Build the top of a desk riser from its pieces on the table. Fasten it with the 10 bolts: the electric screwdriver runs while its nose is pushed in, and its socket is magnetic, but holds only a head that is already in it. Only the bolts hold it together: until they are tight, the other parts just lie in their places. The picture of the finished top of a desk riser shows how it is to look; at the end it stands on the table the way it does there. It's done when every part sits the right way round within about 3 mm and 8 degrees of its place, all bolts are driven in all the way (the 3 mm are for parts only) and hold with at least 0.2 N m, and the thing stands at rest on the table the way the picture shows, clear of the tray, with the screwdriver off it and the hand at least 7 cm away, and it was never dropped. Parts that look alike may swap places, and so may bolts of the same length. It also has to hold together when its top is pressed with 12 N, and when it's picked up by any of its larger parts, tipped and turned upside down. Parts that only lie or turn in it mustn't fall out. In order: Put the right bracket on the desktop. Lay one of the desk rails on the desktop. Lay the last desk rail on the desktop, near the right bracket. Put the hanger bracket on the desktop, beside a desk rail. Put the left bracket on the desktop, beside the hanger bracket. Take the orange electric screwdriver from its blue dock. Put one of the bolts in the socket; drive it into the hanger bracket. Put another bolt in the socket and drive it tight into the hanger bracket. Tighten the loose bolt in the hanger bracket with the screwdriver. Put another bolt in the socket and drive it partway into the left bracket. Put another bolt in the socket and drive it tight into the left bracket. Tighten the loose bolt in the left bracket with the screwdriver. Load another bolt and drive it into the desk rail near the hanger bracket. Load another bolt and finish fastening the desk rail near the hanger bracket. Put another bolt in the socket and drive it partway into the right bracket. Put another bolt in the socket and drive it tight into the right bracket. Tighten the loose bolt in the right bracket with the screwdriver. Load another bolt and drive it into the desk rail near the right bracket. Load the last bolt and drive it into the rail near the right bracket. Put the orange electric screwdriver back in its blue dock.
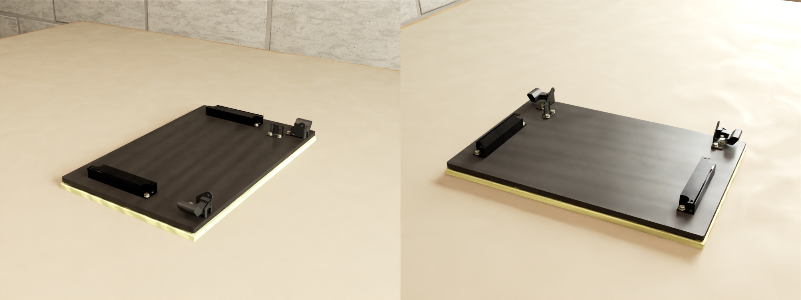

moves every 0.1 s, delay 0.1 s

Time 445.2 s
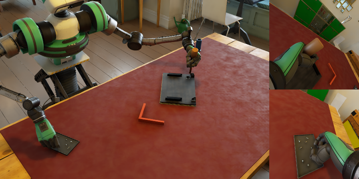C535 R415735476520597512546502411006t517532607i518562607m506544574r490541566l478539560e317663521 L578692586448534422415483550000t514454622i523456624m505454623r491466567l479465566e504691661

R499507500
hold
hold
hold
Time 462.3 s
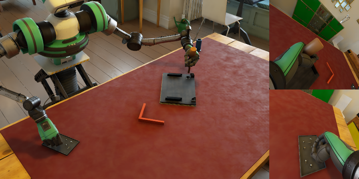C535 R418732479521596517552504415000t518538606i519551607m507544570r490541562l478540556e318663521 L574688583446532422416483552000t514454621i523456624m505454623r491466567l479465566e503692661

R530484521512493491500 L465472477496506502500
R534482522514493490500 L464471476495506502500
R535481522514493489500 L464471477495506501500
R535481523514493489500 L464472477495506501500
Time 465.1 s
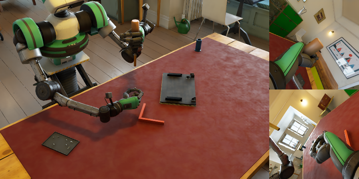C535 R505700539523491597597502477000t518538606i519551607m507544570r490541562l478540556e395699535 L490625530414496449449501586000t514454621i523456624m505454623r491466566l479465566e498694625

Lt502481491
hold
L500499500500500499500
hold
hold
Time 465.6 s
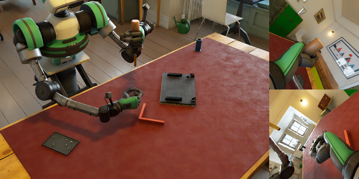C535 R505700539523491597597502477000t518538606i519551607m507544570r490541562l478540556e395699535 L491625530414496449449501586000t514454621i523456624m505454623r491466566l479465566e498694625

hold
hold
hold
L499499501
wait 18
L499502501501501499500
L498509501501504499500
L497518502501508499500
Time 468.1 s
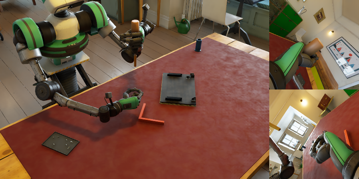C535 R505700539523491597597502477000t518538606i519551607m507544570r490541562l478540556e395699535 L490626530413497450450501587000t514454621i523456624m505454623r491466566l479465566e498694626

L496528502501513498500
L495535503502516498500
L494538503503517498500
L494537503502516498500
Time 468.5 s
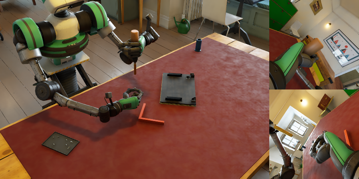C535 R505700539523491597597502477000t518538606i519551607m507544570r490541562l478540556e395699535 L488638532406498467467500594000t514454621i523456624m505454623r491466566l479465566e496697626

L496535502502512498500
Ri500499500 L498529502501507498500
L499520502
Rt500502499 L499512501500501499500
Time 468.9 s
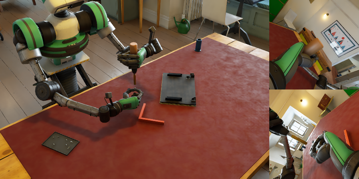C535 R505700539523491597597502477000t518538606i519551608m507544570r490541562l478540556e395699535 L487652533402500481481498598000t514454621i523456624m505454623r491466566l479465566e493699626

L499505501
hold
hold
hold
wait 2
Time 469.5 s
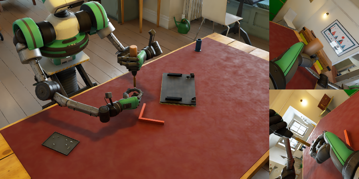C535 R505700539523491597597502477000t518538606i519551608m507544570r490541562l478540556e395699535 L487655533402500482482498598000t514454621i523456624m505454623r491466566l479465566e492701627

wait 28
R499498500501502499500
R499497500502505499500
R499497499502507499500e487508502
R498496500502507499500
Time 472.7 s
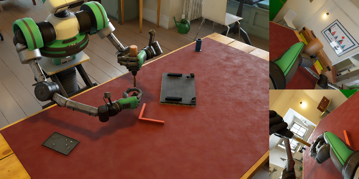C535 R505699539528489595596502472000t518538606i519551608m507544570r490541562l478540556e393701535 L487655533402500482482498598000t514454621i523456624m505454623r491466566l479465566e492701627

R499497500501504499500
R499498500
hold
hold
